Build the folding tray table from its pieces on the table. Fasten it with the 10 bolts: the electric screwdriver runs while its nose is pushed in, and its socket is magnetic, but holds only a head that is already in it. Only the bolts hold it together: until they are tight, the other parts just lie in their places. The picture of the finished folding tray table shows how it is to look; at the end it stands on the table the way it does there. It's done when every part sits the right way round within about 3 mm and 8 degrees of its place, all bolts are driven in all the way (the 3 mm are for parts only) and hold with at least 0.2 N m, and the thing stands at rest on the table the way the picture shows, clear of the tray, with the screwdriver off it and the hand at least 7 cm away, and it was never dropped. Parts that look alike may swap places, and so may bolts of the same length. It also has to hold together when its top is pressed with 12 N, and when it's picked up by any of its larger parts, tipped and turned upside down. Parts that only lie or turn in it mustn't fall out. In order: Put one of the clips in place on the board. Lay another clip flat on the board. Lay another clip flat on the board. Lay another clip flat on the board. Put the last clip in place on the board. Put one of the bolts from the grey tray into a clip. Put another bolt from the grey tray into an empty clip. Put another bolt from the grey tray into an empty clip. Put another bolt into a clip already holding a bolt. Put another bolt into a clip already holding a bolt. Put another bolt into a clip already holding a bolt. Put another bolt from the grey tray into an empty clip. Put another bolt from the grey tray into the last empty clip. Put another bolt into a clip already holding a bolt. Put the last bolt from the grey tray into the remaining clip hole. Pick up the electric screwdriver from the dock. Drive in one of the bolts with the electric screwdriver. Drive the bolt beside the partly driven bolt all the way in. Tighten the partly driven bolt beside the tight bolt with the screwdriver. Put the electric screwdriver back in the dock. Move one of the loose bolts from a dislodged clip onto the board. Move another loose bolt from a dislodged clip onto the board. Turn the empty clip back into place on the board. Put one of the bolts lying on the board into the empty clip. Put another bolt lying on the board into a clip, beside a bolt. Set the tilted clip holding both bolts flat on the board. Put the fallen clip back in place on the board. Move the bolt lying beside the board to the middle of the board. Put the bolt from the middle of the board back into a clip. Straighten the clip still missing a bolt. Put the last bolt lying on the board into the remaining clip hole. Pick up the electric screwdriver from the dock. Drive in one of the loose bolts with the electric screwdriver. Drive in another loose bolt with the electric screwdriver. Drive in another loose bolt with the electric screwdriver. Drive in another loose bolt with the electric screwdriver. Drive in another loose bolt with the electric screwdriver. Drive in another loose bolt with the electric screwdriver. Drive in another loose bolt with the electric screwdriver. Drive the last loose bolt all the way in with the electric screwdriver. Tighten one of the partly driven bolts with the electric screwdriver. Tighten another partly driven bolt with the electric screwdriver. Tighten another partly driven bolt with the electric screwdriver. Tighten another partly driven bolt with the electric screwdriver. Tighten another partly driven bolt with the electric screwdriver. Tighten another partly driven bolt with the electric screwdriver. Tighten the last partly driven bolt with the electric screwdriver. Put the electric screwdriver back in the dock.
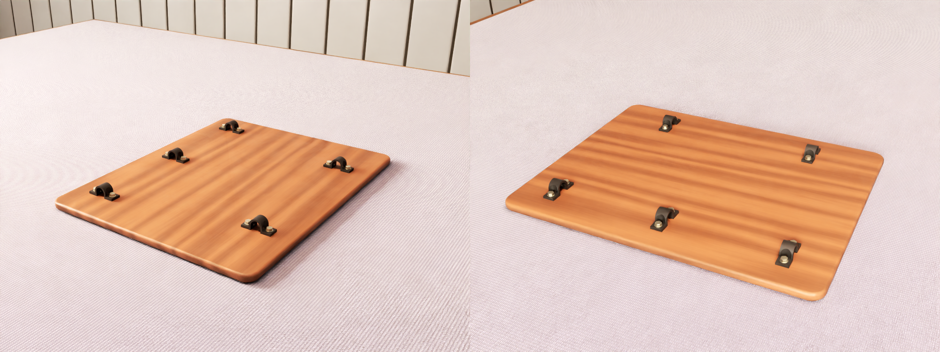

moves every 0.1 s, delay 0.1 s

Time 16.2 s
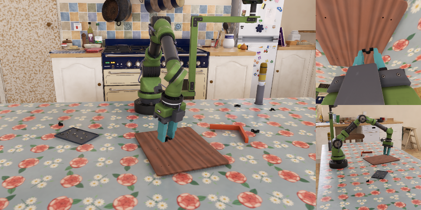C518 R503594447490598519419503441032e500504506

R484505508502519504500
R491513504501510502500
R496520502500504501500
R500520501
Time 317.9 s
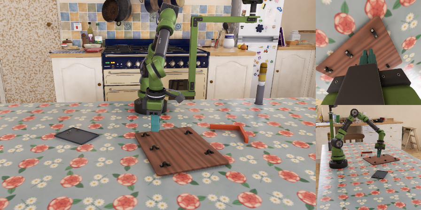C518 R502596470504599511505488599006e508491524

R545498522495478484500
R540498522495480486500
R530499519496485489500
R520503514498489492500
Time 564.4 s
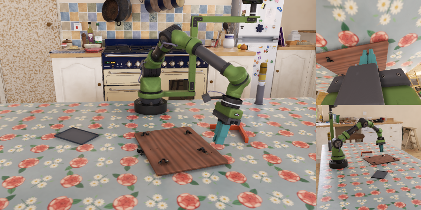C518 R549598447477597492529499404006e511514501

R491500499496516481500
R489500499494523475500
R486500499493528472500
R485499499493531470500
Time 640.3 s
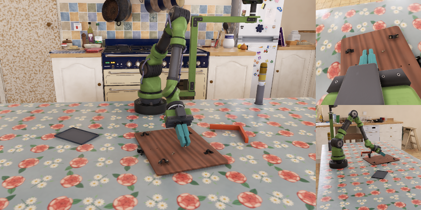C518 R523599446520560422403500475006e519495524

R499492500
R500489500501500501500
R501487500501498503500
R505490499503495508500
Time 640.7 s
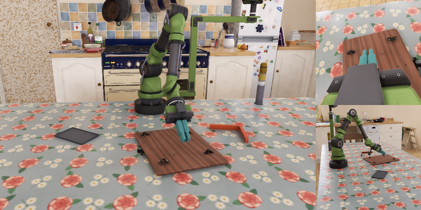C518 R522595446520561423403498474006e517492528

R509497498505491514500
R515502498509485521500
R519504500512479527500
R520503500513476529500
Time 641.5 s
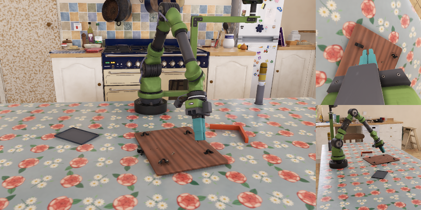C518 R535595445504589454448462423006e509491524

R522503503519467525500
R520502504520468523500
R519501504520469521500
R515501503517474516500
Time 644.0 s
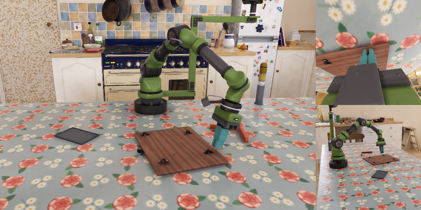C518 R548602446475597492530500405006e519513505

R496504499
R497504499
R497504499
R499503499
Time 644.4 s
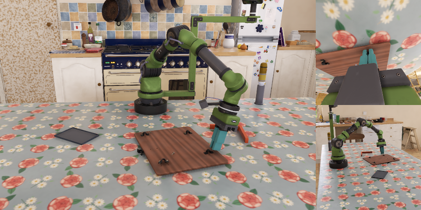C518 R547604445475597492530500405006e518513505

R499503500
R500502500
R500502500
R500502500
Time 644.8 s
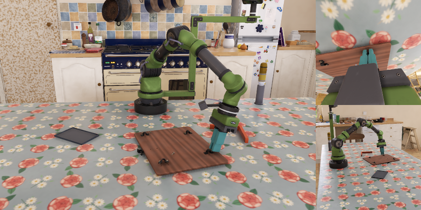C518 R547605445475597492530500405006e518514504

R500502500
R500502500
R500503500
hold
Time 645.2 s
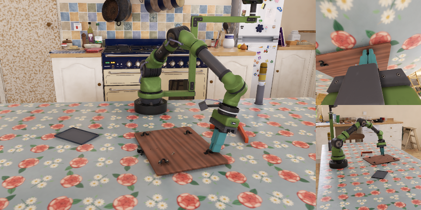C518 R547605445475596492530500404006e518514504

R500500500
hold
hold
hold
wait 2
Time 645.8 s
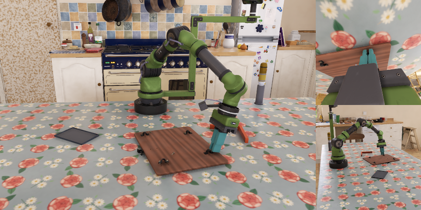C518 R547605445475597492530500405006e518514504

hold
R500499500
R500498500
R500498500
R500498500
hold
R500500501
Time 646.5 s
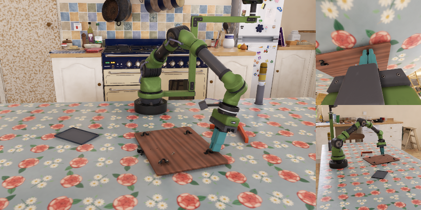C518 R547604445475597492530500405006e518513504

R500501501
R501502500
hold
R500502500
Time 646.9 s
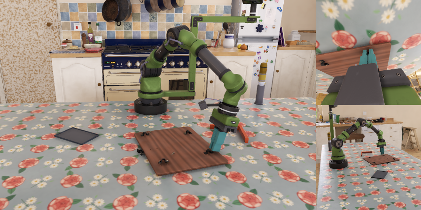C518 R547605445475597492530500405006e518514504

R500502500
R500502500
R500502500
R500502500
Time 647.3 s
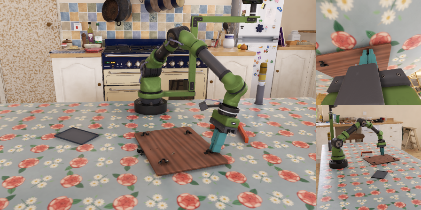C518 R547605445475597492530500405006e518514504

R500502500
R500502500
hold
hold
R500500500
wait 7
R499500500
hold
R500500500500500500514
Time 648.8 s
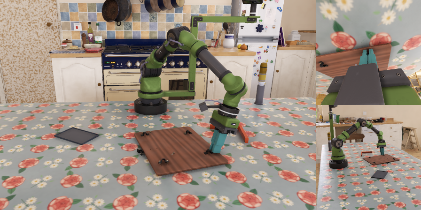C518 R547606445475597492530500405006e518514504

R500500500500500500506
hold
hold
hold
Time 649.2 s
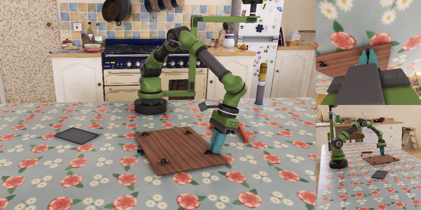C518 R547606445475597492530500405014e518514504

hold
hold
hold
hold
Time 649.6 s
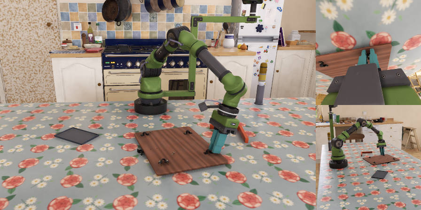C518 R547606445475597492530500405012e518514504

hold
hold
Re504499502
hold
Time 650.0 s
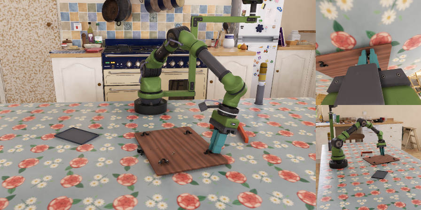C518 R547606445475597492530500405012e519514504

hold
hold
hold
hold
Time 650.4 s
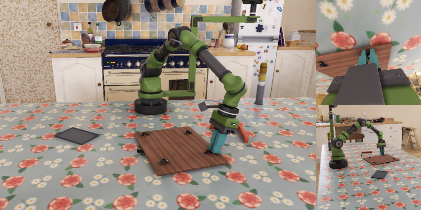C518 R547606445475597492530500405012e519514505

hold
hold
hold
hold
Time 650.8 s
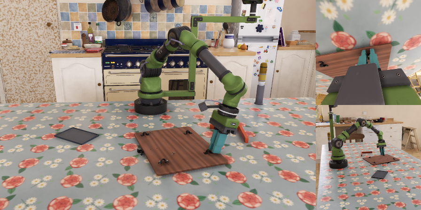C518 R547606445475597492530500405012e519514505

hold
hold
hold
hold
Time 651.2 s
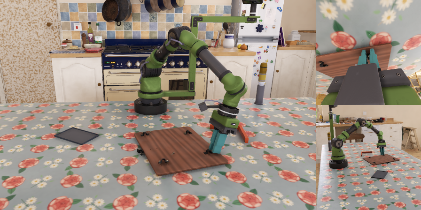C518 R547606445475597492530500405012e519514505

hold
hold
hold
hold
hold
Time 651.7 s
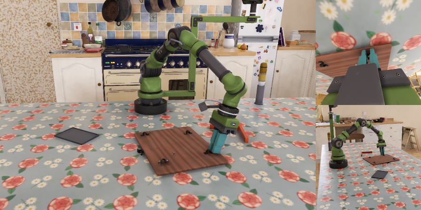C518 R547606445475597492530500405012e519514505

hold
hold
hold
hold
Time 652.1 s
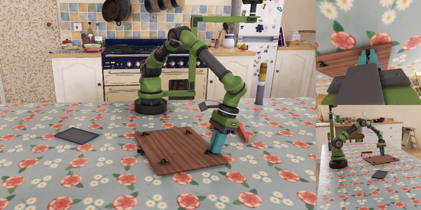C518 R547606445475597492530500405012e519514505

hold
hold
hold
hold
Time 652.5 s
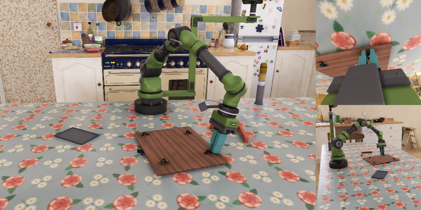C518 R547606445475597492530500405012e519514505

hold
hold
hold
hold
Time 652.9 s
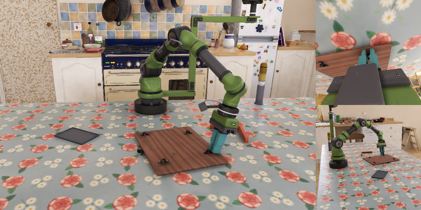C518 R547606445475597492530500405012e519514505

R500499500
R500497500
R500494500
R500491500
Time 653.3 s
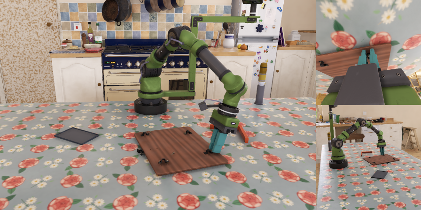C518 R547605445475597492530500405012e519514505

R500490500
R500491500
R501493500
R501494500
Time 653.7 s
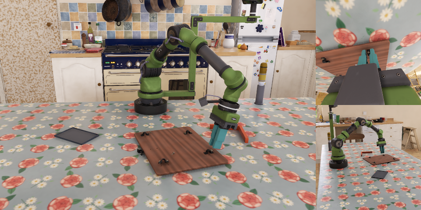C518 R547601445475597492530500405012e519512506

R500495500
R499496499498502500500
R497496498494505501500
R494497496487509502500
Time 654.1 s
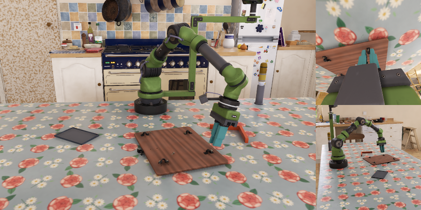C518 R546599445474596489527496404012e519510507

R491498494480514501500
R487499493473520500500
R484498492468524499500
R482497492466526496500
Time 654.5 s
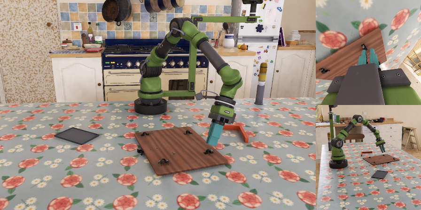C518 R541598442466587463501461408012e523504516

R481495492466527492500
R480495492467528488500
R480496493468529485500
R479498495470529482500
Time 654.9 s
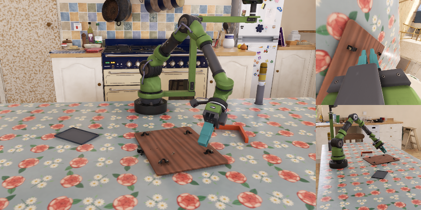C518 R534597439459570442467429438012e530503523

R478498497473529478500
R477499497476529475500
R478499497480529473500
R479501499484529471500
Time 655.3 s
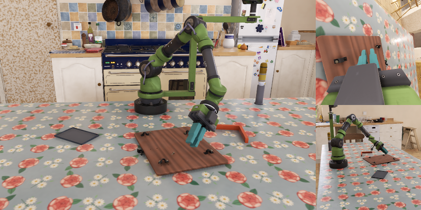C518 R523596438453561436424436495012e537505527

R481502500489530469500
R481503501494531468500
R482503502498531469500
R484503503502531471500
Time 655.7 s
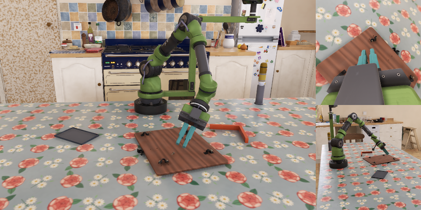C518 R516597438456572447411471534012e531502524

R487502504505528473500
R491502504507522479500
R494503503506516485500
R497506501504510491500
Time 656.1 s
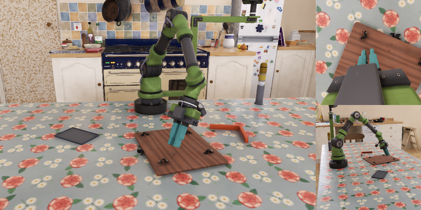C518 R511598440468589467424497565012e516498518

R498507501502505496500
R499507501
R499505500
R499503500
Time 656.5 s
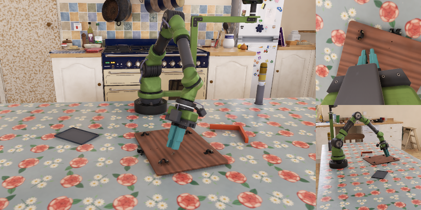C518 R510601440471591471429500570012e513499515

R500501500
hold
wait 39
R500501500497500503500
R500501500493500507500
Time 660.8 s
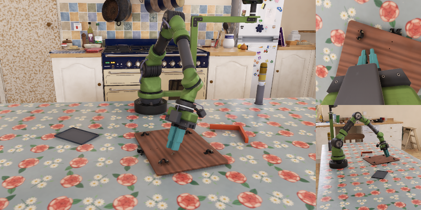C518 R510601440470590469429500570012e515499516

R500502500490500510500
R499502500488501511500
R500503500488501511500
R500502500488500512500
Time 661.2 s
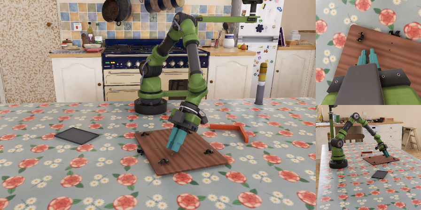C518 R510602440456579456429500571012e528503521

R500502501489500511500
R501501501489501510500
R501501501491501508500
R501501501494500507500
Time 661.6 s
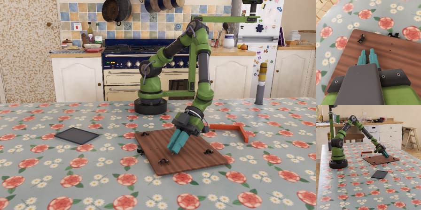C518 R510603440446565447430500571012e539509525

R500502500496500504500
R500502500
R500503500
R500502500
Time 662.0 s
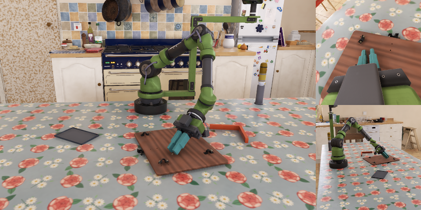C518 R510604440443560444430500571012e545514528

R500502500
R500502500
R500503500
R500500500
hold
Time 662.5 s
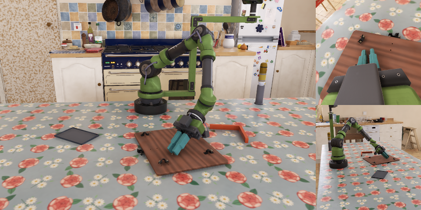C518 R510604440443560444430500571012e545514528

hold
hold
hold
hold
hold
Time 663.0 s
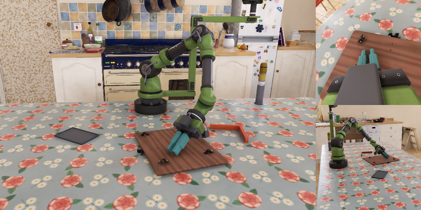C518 R510604440443560444430500571012e545514527

R500500500500500500488
hold
hold
hold
hold
